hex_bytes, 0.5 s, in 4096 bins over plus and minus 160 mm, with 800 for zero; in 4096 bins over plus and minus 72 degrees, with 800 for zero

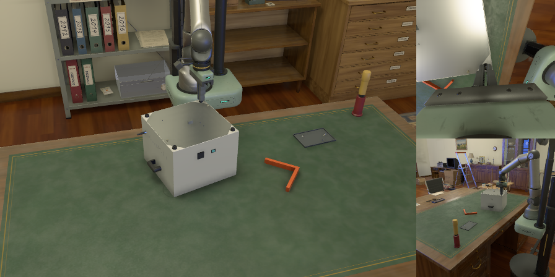R -9 852 1501, 0 100 0, -43 0 90, 5. Base. Camera 1065, 1 57 82, 100 -2 0

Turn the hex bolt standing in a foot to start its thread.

7FC7FF8017FF7F5DA9F26800800800
